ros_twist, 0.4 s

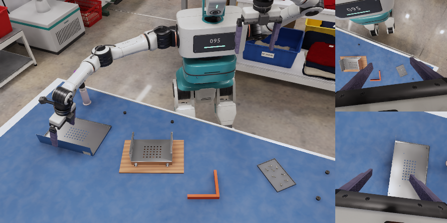R 406 -737 133, -12 -28 -95, -92 40 0, 128. L 356 111 468, 0 0 -100, 0 100 0, 128. Base. Camera 1330 -286 1111, -72 3 -70, 8 100 -5

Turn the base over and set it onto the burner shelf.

right_twist: {linear: {x: -0.004, y: -0.011, z: -0.038}, angular: {x: 0.00, y: 0.00, z: 0.01}}
right_gripper: {position: 0.088}
left_twist: {linear: {x: 0.000, y: 0.000, z: 0.000}, angular: {x: 0.00, y: 0.00, z: 0.00}}
left_gripper: {position: 0.128}
cmd_vel: {linear: {x: 0.000, y: 0.000}, angular: {z: 0.000}}
